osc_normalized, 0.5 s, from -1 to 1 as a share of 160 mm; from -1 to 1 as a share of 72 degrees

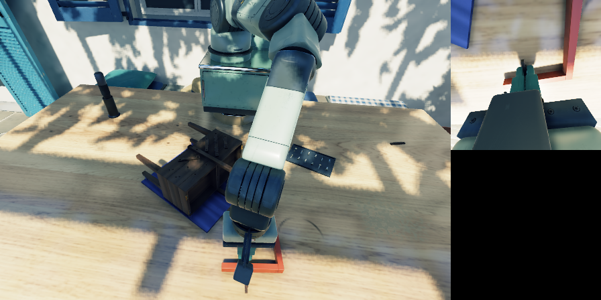R 611 81 31, 0 0 -100, -12 99 0, 6. Camera 816 61 502, -74 -9 -66, -14 99 1

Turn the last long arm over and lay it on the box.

[0.000, -0.017, 0.007, 0.169, 0.016, 0.000, 1.00]
